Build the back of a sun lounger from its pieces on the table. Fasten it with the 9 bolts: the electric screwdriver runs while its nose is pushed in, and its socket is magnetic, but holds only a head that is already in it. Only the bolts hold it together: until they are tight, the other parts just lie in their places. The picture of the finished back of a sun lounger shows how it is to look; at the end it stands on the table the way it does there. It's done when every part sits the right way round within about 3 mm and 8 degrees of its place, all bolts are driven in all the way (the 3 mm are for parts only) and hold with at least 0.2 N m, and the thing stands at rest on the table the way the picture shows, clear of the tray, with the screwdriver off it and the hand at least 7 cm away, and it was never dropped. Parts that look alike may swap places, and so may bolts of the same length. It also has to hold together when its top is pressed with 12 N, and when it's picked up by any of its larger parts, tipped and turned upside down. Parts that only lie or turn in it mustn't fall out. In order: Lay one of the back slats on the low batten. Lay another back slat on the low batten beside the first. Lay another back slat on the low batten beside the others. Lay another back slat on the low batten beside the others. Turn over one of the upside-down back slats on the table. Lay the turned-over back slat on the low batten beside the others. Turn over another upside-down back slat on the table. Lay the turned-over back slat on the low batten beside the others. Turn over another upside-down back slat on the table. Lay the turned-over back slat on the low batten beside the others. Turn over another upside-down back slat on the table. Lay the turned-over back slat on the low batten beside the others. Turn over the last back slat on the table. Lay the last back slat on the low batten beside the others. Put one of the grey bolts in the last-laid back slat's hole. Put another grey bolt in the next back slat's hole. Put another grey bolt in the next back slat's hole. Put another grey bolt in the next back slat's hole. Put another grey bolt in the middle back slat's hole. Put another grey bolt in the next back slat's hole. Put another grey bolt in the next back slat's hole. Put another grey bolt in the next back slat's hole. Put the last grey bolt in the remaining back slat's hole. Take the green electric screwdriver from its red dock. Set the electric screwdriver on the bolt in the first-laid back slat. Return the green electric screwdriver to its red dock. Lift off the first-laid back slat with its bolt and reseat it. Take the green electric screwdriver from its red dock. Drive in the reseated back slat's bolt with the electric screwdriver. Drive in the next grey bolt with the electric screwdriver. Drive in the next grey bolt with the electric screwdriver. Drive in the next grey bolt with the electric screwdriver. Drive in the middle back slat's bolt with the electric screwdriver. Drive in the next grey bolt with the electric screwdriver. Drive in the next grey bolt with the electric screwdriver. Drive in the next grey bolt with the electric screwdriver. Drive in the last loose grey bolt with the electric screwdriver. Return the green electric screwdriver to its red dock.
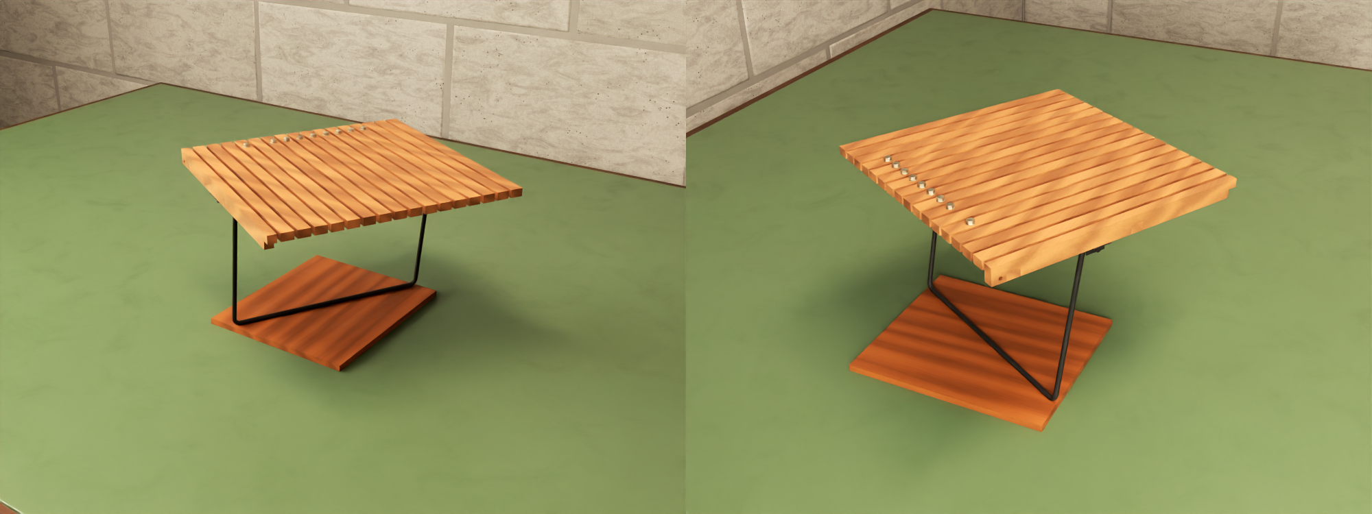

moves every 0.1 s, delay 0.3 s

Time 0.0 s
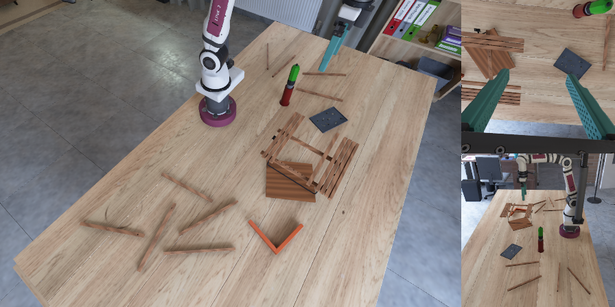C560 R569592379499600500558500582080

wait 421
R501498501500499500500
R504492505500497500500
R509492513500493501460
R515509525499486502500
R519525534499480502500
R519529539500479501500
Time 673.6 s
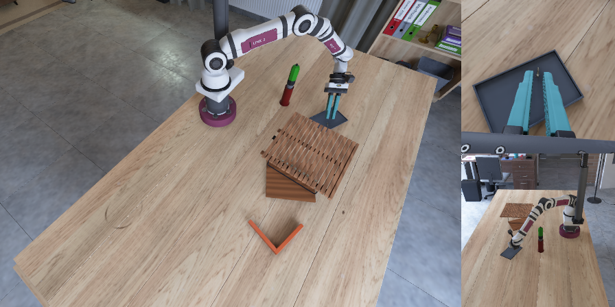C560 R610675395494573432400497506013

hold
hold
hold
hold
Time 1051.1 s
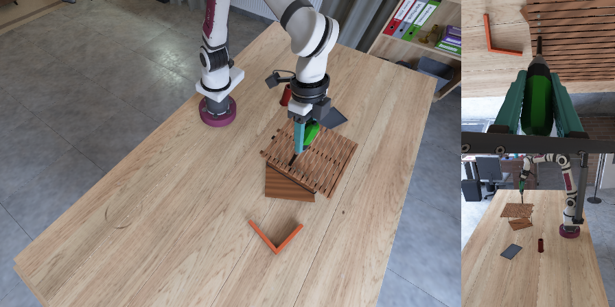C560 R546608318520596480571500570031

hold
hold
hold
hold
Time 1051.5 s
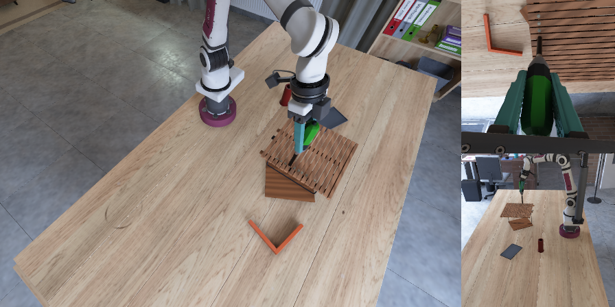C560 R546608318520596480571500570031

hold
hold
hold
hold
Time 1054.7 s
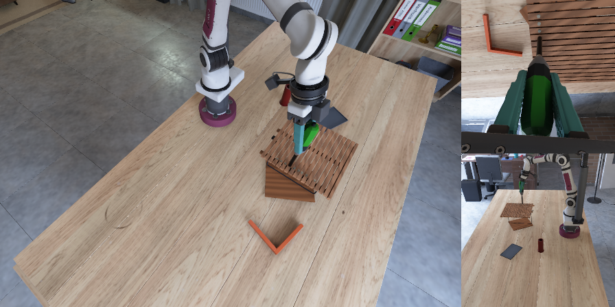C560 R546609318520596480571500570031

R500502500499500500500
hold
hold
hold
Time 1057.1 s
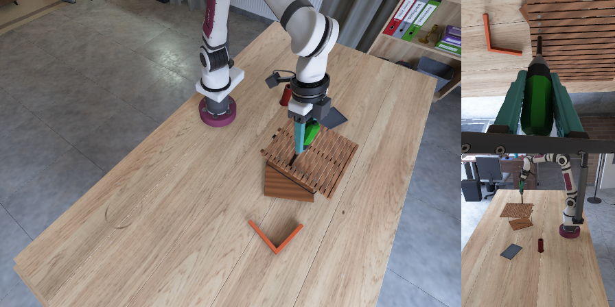C560 R546608318520596480571500570031

hold
hold
hold
hold
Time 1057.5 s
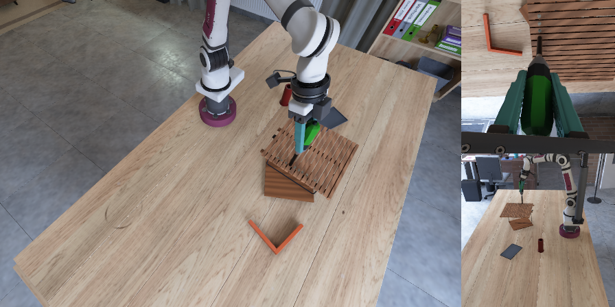C560 R546608318520596480571500570031

hold
hold
hold
hold
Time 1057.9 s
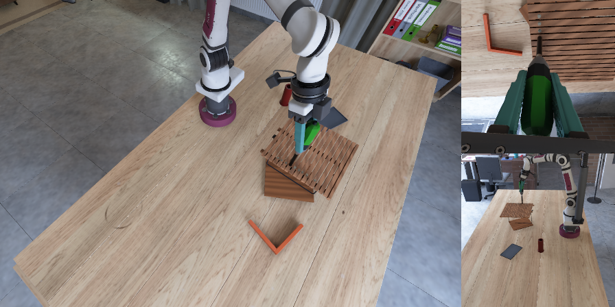C560 R546608318520596480571500570031

hold
hold
hold
hold
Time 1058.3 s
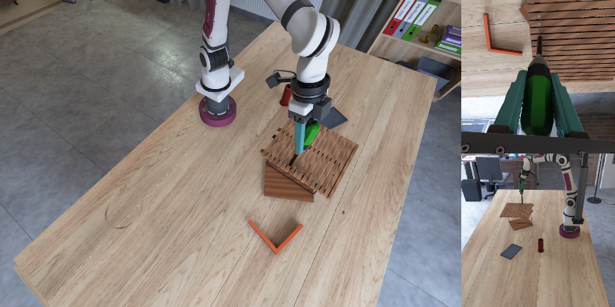C560 R546608318520596480571500570031

hold
hold
hold
hold
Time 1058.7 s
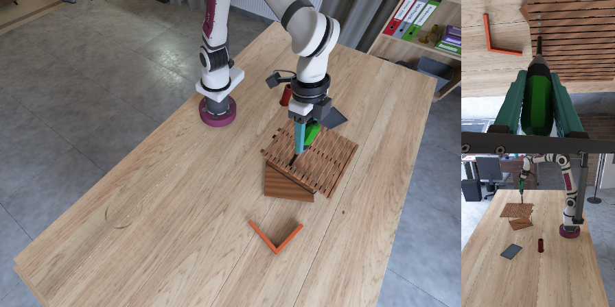C560 R546608318520596480571500570031

hold
hold
hold
hold
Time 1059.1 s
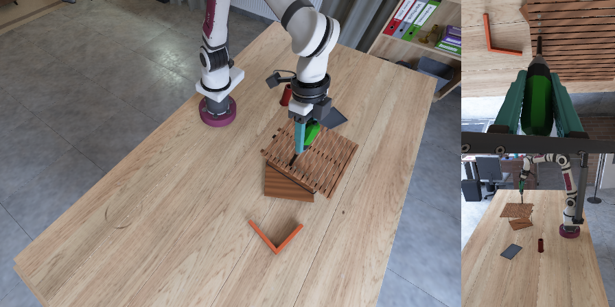C560 R546608318520596480571500570031

hold
hold
hold
hold
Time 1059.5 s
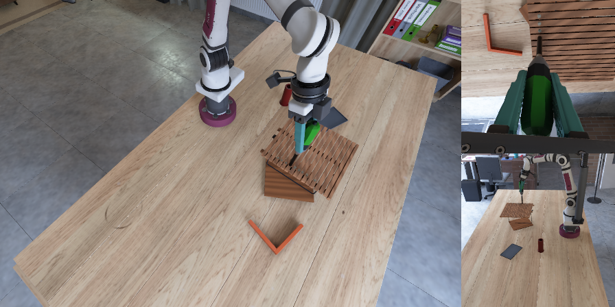C560 R546608318520596480571500570031

hold
hold
hold
hold
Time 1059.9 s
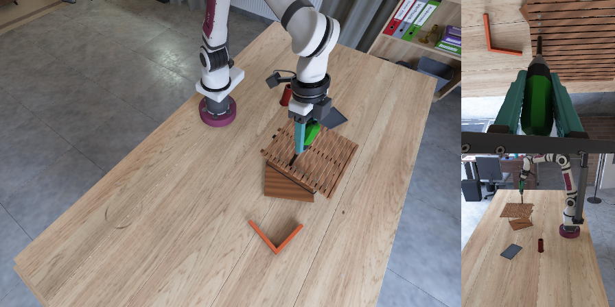C560 R546608318520596480571500570031

hold
hold
hold
hold
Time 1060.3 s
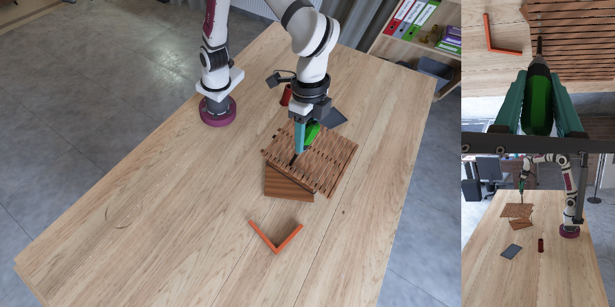C560 R546608318520596480571500570031

hold
hold
hold
hold
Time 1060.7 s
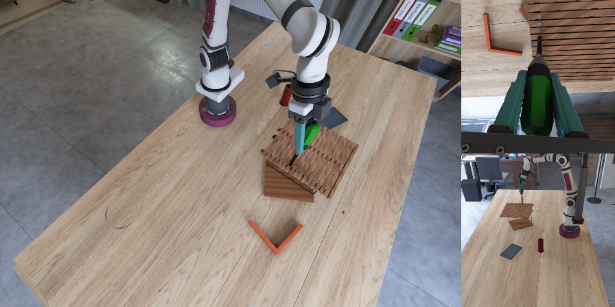C560 R546608318520596480571500570031

hold
hold
hold
hold
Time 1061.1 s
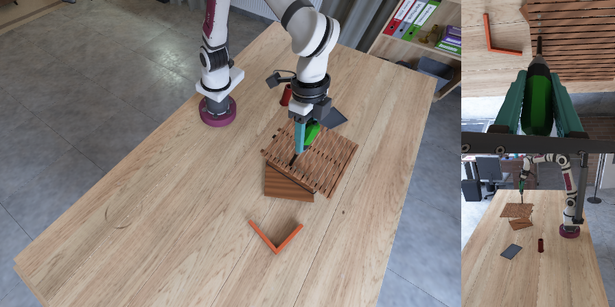C560 R546608318520596480571500570031

hold
hold
hold
hold
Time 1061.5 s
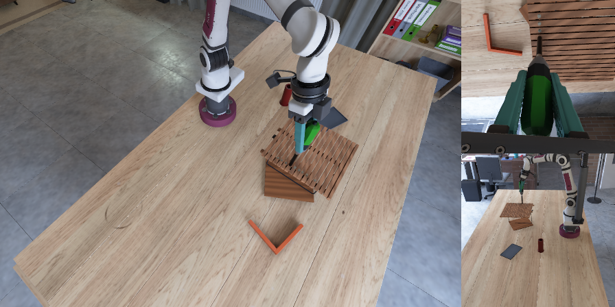C560 R546608318520596480571500570031

hold
hold
hold
hold
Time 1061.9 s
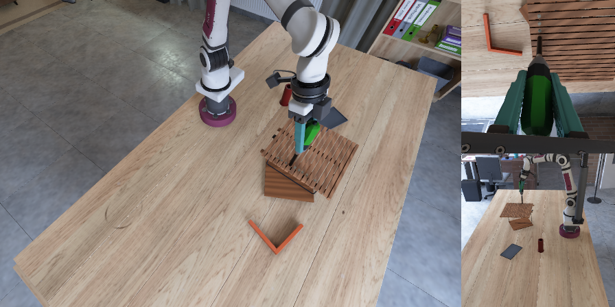C560 R546608318520596480571500570031

hold
hold
hold
hold
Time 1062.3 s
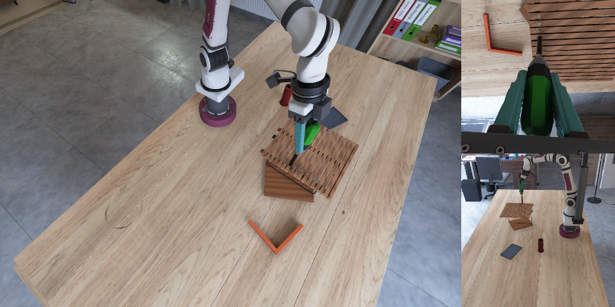C560 R546608318520596480571500570031

hold
hold
R500499500
hold
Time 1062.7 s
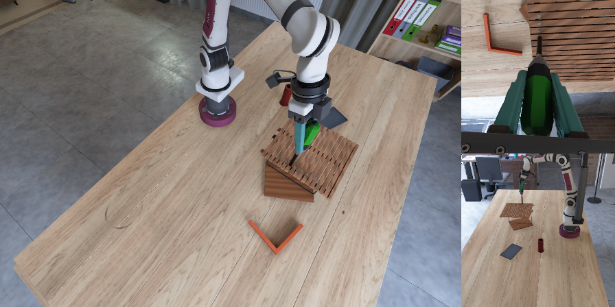C560 R546608318520596480571500570031

R499500500
hold
hold
R500499500
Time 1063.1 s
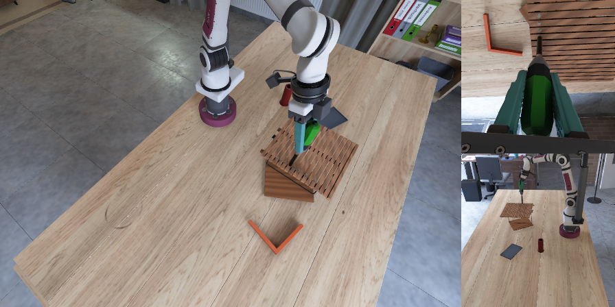C560 R546608318520596480571500570031

R500500500
hold
hold
R501500499
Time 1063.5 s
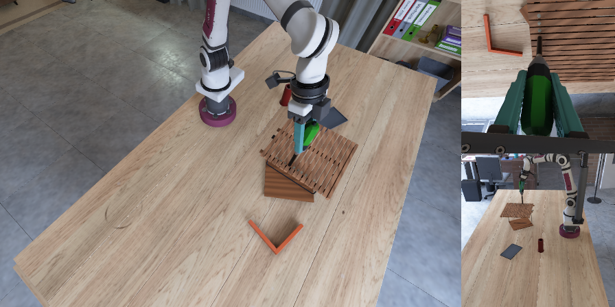C560 R546608318520596480571500570031

hold
hold
R501500500
hold
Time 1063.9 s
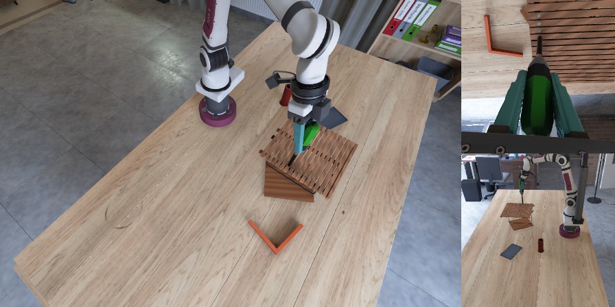C560 R546609318519596480571500570031

hold
hold
hold
hold
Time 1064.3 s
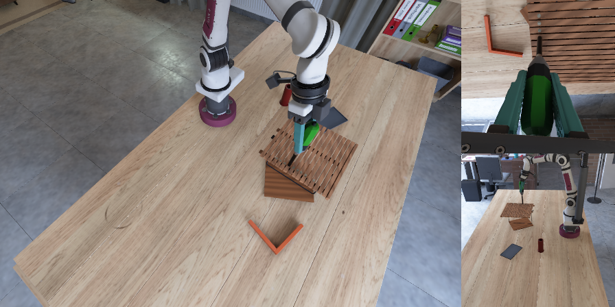C560 R546609318519596480571500570031

hold
hold
hold
hold
